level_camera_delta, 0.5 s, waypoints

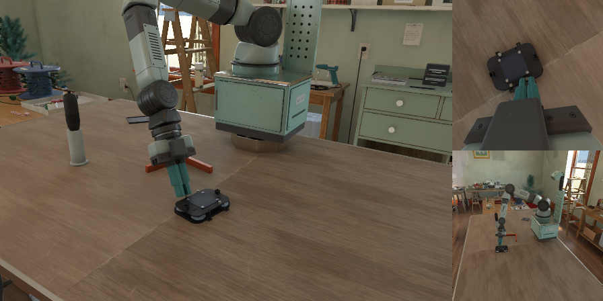R -89 383 706, 30 86 -41, -81 0 -59, 6. Camera 414, 1 37 93, 100 -3 0

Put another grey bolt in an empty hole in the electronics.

R501503500500500500494
